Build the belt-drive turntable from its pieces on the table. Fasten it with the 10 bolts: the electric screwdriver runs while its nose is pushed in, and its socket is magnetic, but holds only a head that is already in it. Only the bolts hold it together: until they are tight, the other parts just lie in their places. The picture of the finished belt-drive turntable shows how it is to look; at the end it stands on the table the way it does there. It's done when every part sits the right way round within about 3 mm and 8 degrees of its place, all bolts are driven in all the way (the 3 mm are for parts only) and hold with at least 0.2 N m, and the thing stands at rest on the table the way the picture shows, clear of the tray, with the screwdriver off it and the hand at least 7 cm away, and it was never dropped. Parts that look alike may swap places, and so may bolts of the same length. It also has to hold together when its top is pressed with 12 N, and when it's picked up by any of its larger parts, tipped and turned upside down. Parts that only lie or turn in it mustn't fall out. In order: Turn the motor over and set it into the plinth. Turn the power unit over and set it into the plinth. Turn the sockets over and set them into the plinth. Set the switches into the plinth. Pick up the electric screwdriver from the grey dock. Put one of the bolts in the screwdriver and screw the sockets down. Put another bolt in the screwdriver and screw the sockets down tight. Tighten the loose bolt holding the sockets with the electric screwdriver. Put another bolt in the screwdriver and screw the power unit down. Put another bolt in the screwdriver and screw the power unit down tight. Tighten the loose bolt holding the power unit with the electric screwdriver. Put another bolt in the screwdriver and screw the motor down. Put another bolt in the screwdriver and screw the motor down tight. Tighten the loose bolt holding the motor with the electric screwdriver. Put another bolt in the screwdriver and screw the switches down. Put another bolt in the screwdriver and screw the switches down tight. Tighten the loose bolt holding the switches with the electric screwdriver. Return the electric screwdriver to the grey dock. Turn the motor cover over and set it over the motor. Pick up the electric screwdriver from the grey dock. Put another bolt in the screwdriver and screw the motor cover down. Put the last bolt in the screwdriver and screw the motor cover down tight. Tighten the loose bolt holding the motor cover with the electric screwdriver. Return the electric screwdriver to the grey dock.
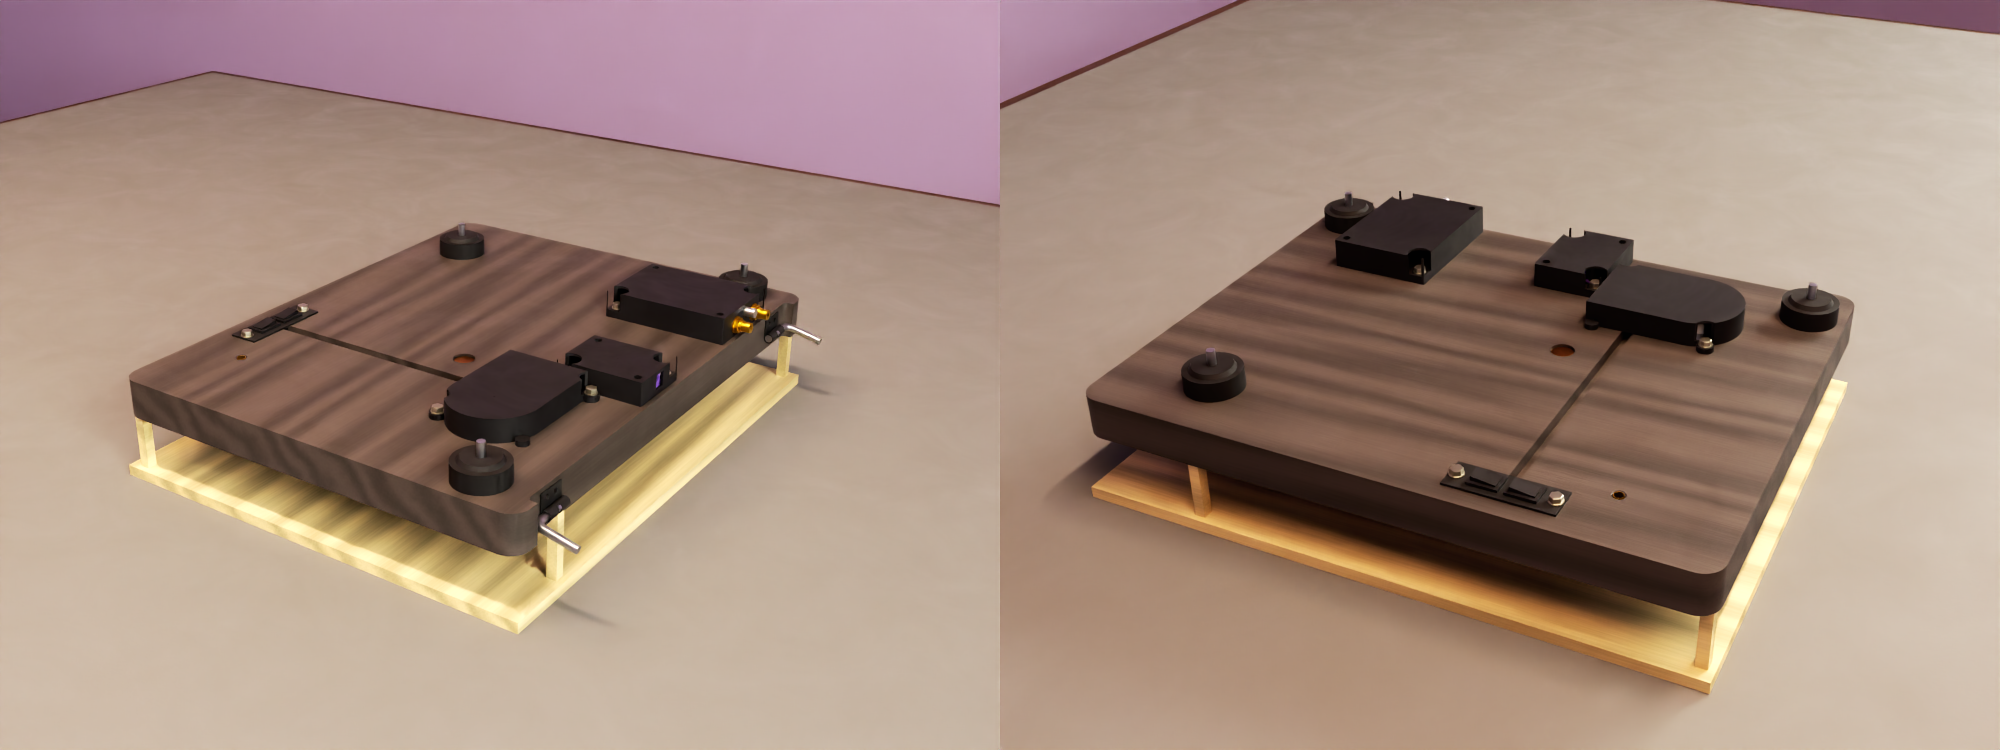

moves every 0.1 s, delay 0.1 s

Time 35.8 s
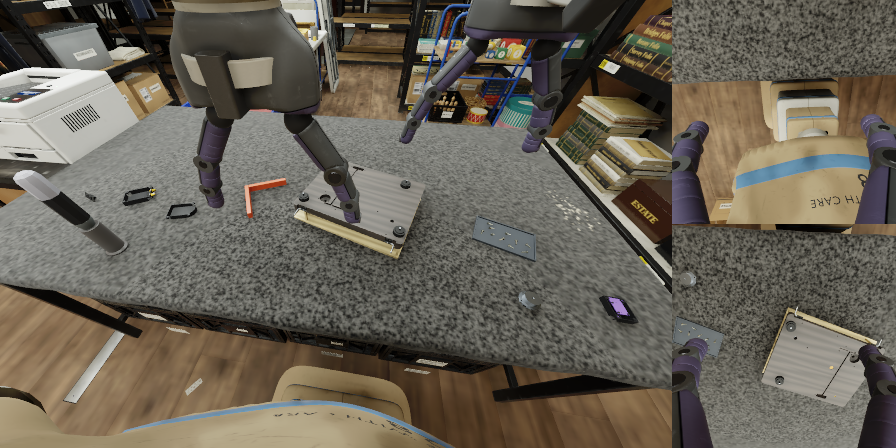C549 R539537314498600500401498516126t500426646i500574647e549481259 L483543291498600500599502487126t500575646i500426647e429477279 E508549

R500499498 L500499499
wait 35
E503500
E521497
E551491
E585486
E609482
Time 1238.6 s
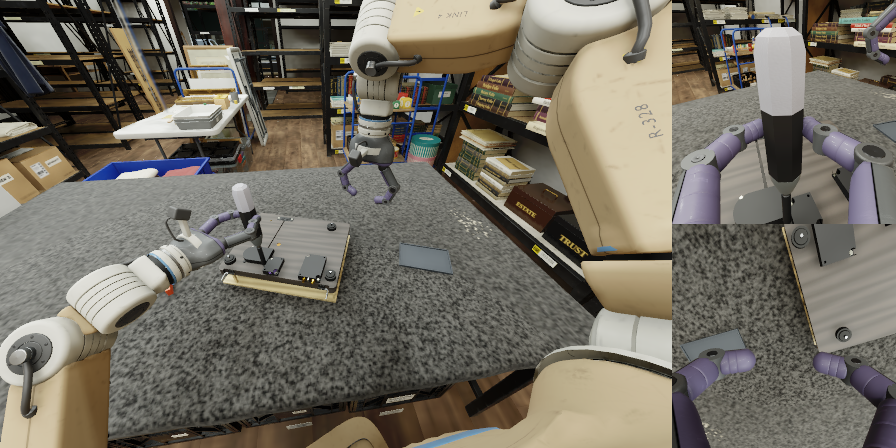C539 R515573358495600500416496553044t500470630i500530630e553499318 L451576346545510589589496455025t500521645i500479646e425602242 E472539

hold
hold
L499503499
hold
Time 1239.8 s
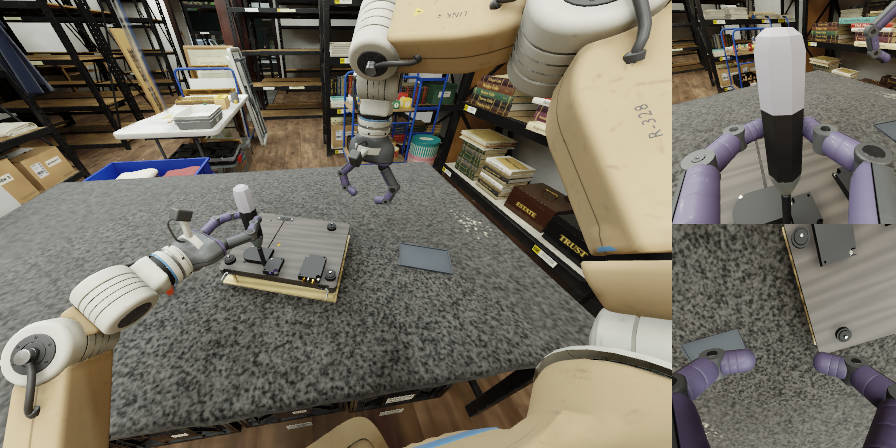C539 R515573358495600500416496553044t500470630i500530630e553499318 L451577347545510589589496455025t500521645i500479646e425602241 E472539

hold
hold
hold
L500503499
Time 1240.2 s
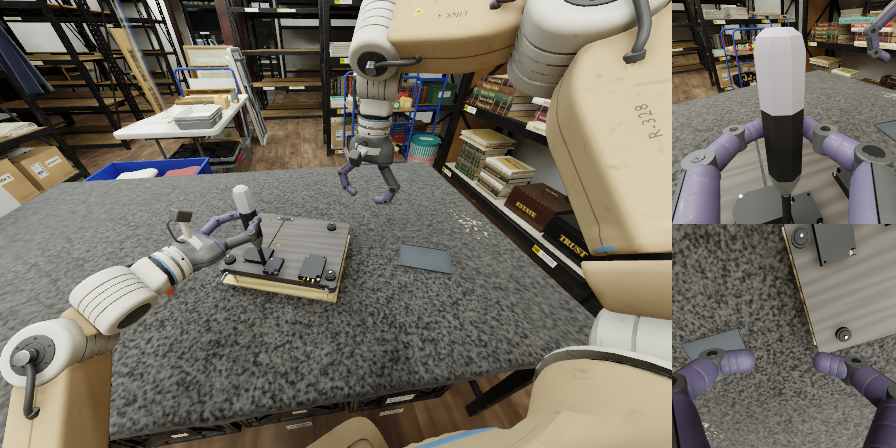C539 R515573358495600500416496553044t500470630i500530630e553499318 L451577346545510589589496455025t500521645i500479646e425602241 E472539

hold
hold
Lt500470485
hold
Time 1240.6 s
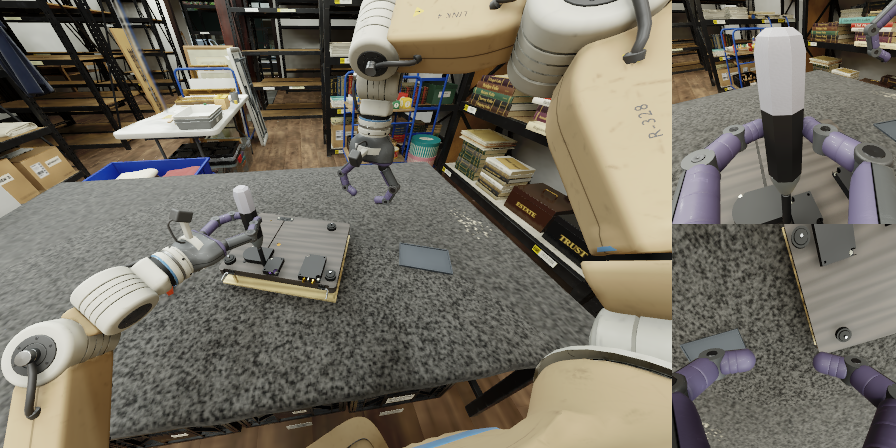C539 R515573358495600500416496553044t500470630i500530630e553499318 L451577347545510589589496455025t500521645i500479646e425602241 E472539

hold
L499503499
hold
hold
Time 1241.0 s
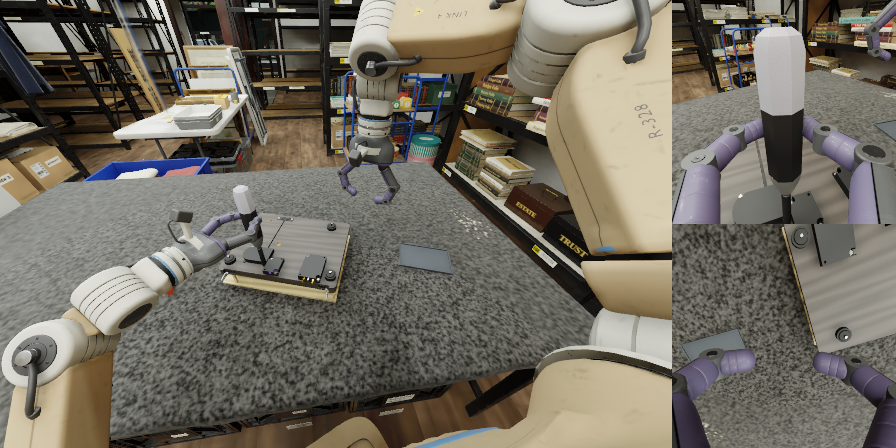C539 R515573358495600500416496553044t500470630i500530630e553499318 L451577347545510589589496455025t500520645i500479646e425602241 E472539

hold
hold
L501503498t500466483i500538480
Li500536482
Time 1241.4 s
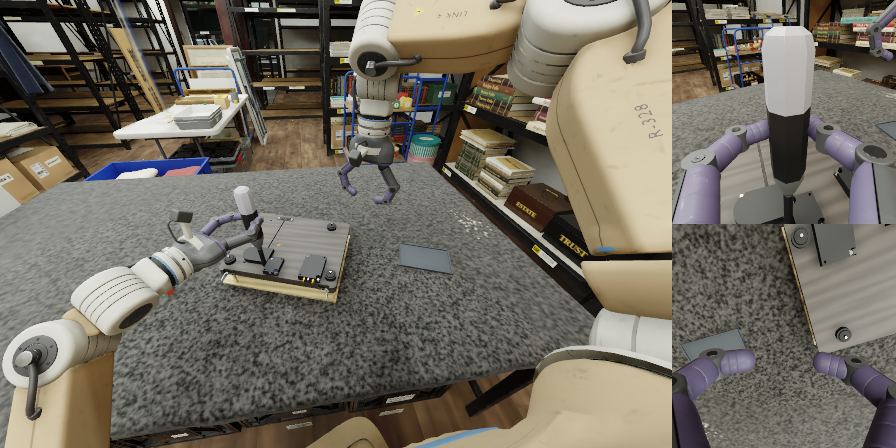C539 R515573358495600500416496553044t500470630i500530630e553499318 L451577347544510589590496456025t500523647i500482643e425602241 E472539

Li500539478
Li500542476
hold
hold
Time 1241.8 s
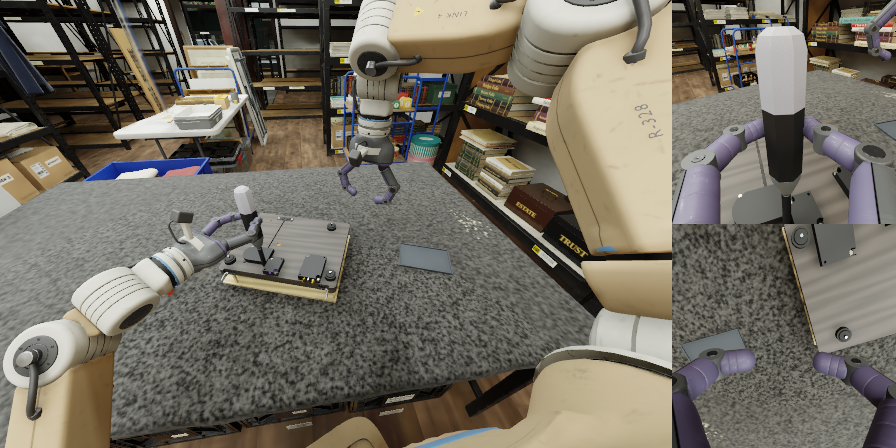C539 R515573358495600500416496553044t500470630i500530630e553499318 L451577347545510589589496455025t500521646i500479645e425602241 E472539

L499503498
hold
hold
hold
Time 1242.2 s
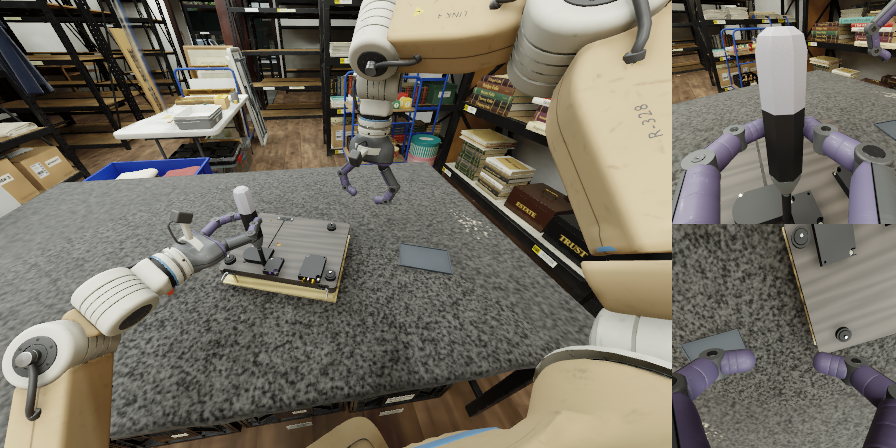C539 R515573358495600500416496553044t500470630i500530630e553499318 L451577346545510589589496455025t500521646i500479645e425602241 E472539

hold
hold
L500504499
hold
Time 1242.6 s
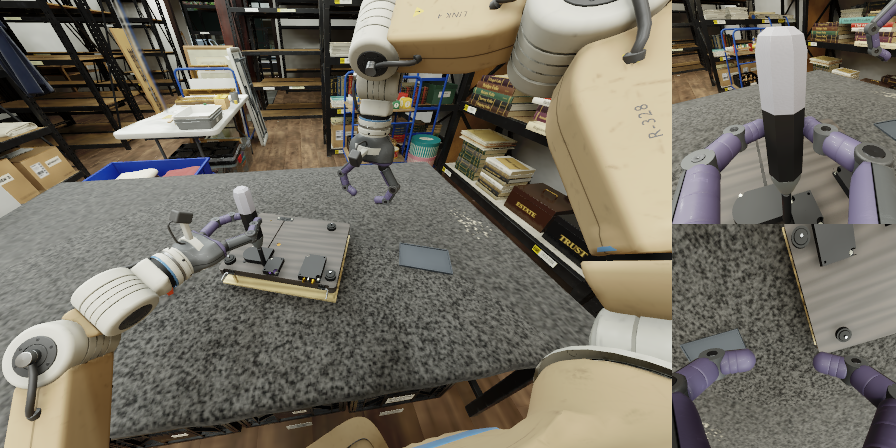C539 R515573358495600500416496553044t500470630i500530630e553499318 L451577347545510589589496455025t500521646i500479645e425602241 E472539

hold
hold
L499503499
hold
